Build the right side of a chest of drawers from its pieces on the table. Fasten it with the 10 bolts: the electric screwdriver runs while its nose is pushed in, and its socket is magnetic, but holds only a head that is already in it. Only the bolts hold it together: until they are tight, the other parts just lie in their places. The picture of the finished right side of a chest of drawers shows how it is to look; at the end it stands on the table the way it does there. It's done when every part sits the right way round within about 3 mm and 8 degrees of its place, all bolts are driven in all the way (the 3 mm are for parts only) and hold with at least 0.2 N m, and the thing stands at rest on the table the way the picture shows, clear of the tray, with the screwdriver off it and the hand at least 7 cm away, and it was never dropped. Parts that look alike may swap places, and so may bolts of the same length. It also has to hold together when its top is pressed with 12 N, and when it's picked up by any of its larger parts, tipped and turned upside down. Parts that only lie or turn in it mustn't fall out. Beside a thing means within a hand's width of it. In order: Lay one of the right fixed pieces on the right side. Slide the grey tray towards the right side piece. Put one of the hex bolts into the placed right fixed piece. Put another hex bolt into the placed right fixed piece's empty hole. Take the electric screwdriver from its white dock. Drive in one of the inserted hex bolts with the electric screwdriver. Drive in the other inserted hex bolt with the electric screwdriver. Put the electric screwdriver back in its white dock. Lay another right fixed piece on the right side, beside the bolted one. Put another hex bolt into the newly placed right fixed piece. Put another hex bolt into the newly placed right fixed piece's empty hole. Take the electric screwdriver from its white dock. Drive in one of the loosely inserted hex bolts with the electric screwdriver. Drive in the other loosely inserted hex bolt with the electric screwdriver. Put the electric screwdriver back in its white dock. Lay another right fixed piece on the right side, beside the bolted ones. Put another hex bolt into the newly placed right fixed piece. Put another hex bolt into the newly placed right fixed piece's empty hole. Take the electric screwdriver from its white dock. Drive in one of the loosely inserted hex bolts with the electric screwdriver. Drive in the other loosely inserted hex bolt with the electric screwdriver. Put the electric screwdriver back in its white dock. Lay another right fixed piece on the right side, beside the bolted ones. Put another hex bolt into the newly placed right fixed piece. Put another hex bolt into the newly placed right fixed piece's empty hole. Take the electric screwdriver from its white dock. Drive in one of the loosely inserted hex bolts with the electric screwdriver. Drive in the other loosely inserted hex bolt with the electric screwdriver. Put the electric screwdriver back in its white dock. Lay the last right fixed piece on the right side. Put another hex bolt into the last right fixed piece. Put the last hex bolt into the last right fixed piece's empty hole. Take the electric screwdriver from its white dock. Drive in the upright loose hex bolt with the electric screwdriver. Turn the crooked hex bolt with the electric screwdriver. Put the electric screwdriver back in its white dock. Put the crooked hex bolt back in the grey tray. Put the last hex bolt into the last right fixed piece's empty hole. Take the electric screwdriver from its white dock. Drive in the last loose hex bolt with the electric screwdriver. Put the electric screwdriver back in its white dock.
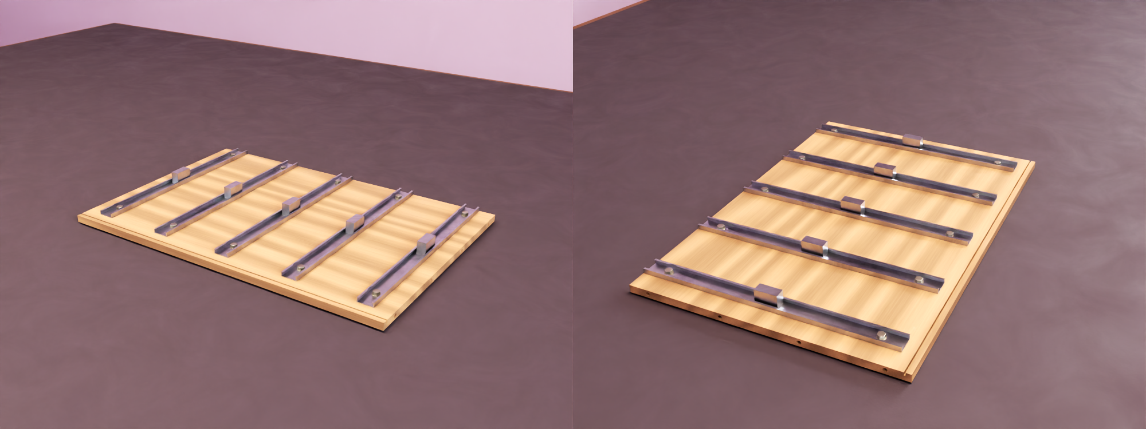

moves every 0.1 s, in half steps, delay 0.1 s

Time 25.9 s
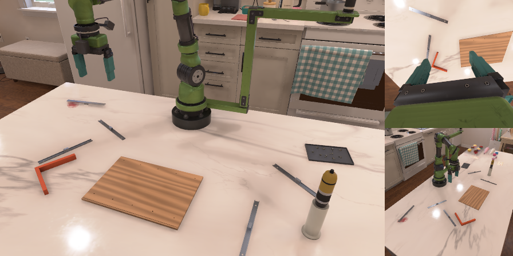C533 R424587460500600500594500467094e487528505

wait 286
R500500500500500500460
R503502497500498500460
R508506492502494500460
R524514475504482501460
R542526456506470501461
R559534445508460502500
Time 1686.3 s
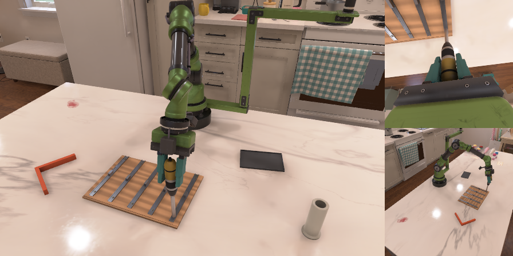C533 R485622378490594469595500470035e493541469

R500512500
hold
hold
hold
hold
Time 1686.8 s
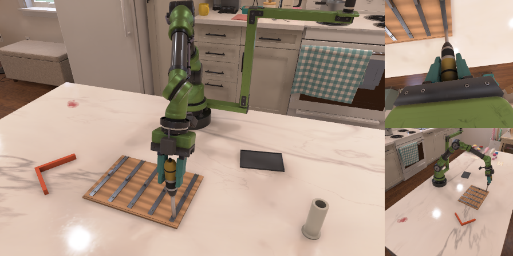C533 R485623378490594469596500470035e493542468

hold
hold
hold
R498510500
hold
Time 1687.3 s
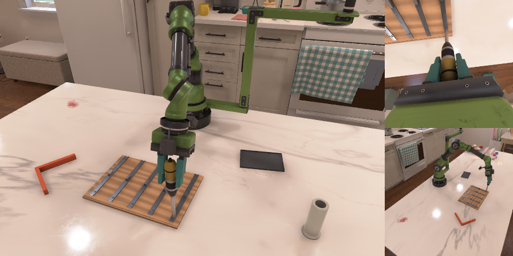C533 R485623378490594469596500470035e493542468

hold
R500510502
hold
hold
hold
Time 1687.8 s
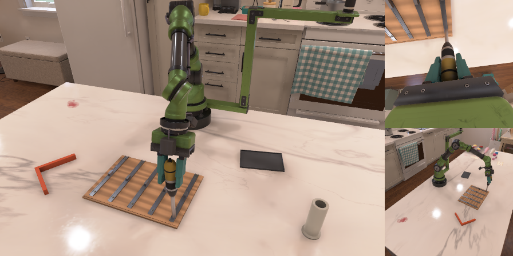C533 R485623378490594468596500470035e493541469

hold
hold
hold
hold
hold
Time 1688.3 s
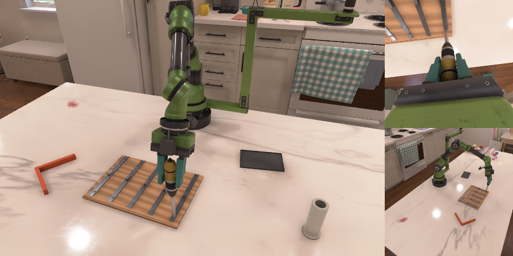C533 R485623378490594468596500471035e493541469

hold
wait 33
R500504500
R500498502
R502496509495500503500
R504498517486500507500
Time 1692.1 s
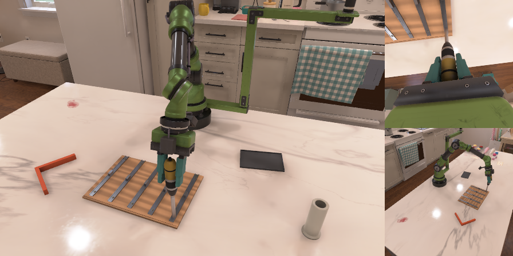C533 R485622378490594468596500470035e493541469

R507498524481500510500
R508500528477502509500
R510502531477502511500
R509502533479500512500
R510504531481500510500
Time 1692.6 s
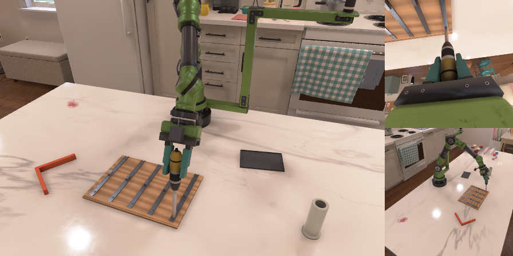C533 R488622385482583448595502470035e498534480

R509504526482502508500
R509504523484502509500
R508502518489500506500
R507498514493500503500
R504496509496502501500
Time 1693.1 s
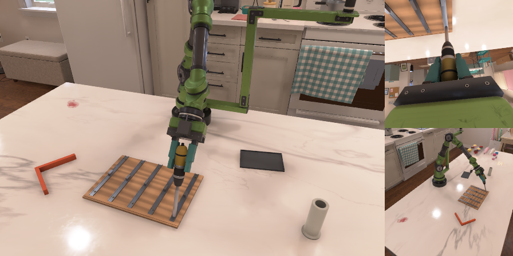C533 R490623391477573435595503470035e508532487

R502490502500502500500
R498482500
R501476506507500497500
R507478516509500496500
R510484527513500495500
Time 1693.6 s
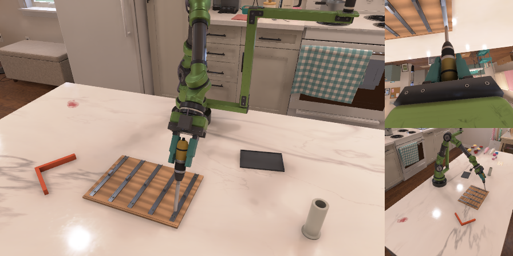C533 R491619392477575437595503469035e506531490

R515492534516500493500
R518494539518500492500
R517494543520500492500
R517494543522500493500
R519496543522498493500
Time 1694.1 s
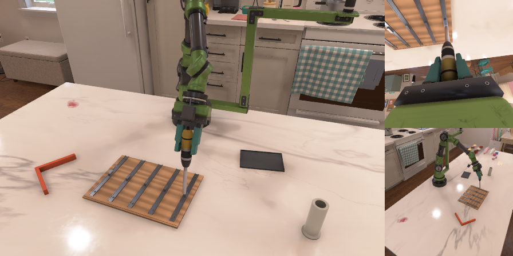C533 R495617403483585450595502469035e501529497

R517496543520498492500
R514498538518500492500
R510506531516502493500
R509514524513500495500
R505512515
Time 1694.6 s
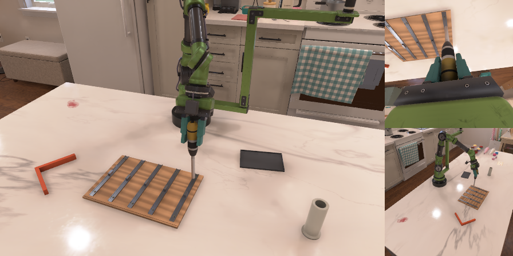C533 R499618412489593466595500470035e500528501

hold
hold
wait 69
R503502507500506502500
R507508514497510503500
R507508516498510502500
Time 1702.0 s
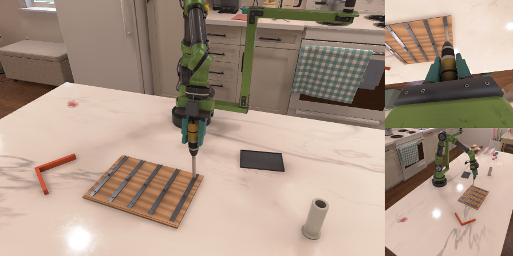C533 R499619414489594468595500469035e500528501

R505506513498506500500
hold
R502500502
hold
hold
hold
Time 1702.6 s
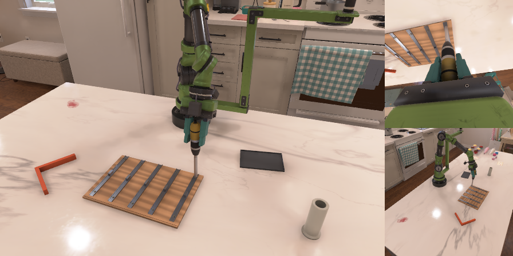C533 R501621417487593467593501464035e500528503

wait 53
R498500500
hold
hold
hold
hold
hold
hold
hold
hold
hold
hold
hold
hold
hold
hold
hold
hold
hold
hold
hold
hold
hold
hold
hold
hold
hold
hold
hold
hold
hold
hold
hold
hold
hold
hold
hold
hold
hold
hold
hold
hold
hold
hold
hold
hold
hold
hold
hold
hold
hold
hold
hold
R500500500
R500502500
R500504500
hold
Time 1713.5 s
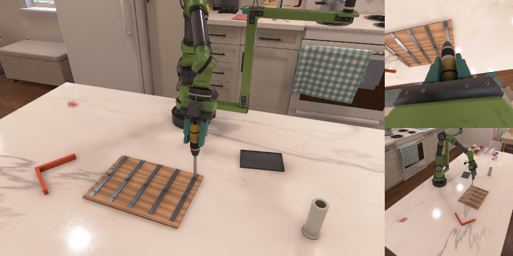C533 R500622417487593467593501464035e500528502

hold
R500498500500500502500
hold
hold
hold
